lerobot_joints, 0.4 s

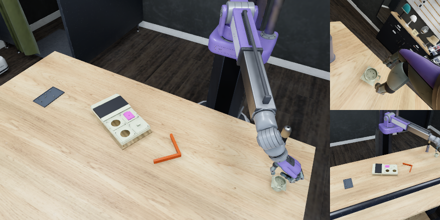R joints -26 83 300 37 -74 -79, 717 449 110, -1 0 -100, -13 99 0, 62, tips 15 9 122, 24 87 123, 6 86 123, -8 31 78, -18 32 70. Torso joints 660. Base. Camera 1427 284 1021, -63 -33 -71, -47 88 1
{"j1.pos": -26.0, "j2.pos": 83.4, "j3.pos": 299.9, "j4.pos": 36.6, "j5.pos": -73.5, "j6.pos": -79.1, "grip.pos": 67, "thumb_x.pos": 14.8, "thumb_y.pos": 8.8, "thumb_z.pos": 122.4, "index_x.pos": 24.1, "index_y.pos": 86.6, "index_z.pos": 123.3, "middle_x.pos": 6.4, "middle_y.pos": 85.8, "middle_z.pos": 122.8, "ring_x.pos": -8.3, "ring_y.pos": 31.0, "ring_z.pos": 78.2, "little_x.pos": -18.0, "little_y.pos": 31.9, "little_z.pos": 70.4, "t1.pos": 660.0, "forward.pos": 0.0, "left.pos": 0.0, "turn_left.pos": 0.0}

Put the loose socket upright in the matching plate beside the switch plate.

{"j1.pos": -26.3, "j2.pos": 81.6, "j3.pos": 296.0, "j4.pos": 36.8, "j5.pos": -71.9, "j6.pos": -80.0, "grip.pos": 67, "thumb_x.pos": 14.9, "thumb_y.pos": 8.9, "thumb_z.pos": 122.4, "index_x.pos": 24.1, "index_y.pos": 86.5, "index_z.pos": 123.5, "middle_x.pos": 6.4, "middle_y.pos": 86.1, "middle_z.pos": 123.1, "ring_x.pos": -8.3, "ring_y.pos": 31.1, "ring_z.pos": 77.2, "little_x.pos": -17.7, "little_y.pos": 32.1, "little_z.pos": 70.4, "t1.pos": 660.0, "forward.pos": 0.0, "left.pos": 0.0, "turn_left.pos": 0.0}
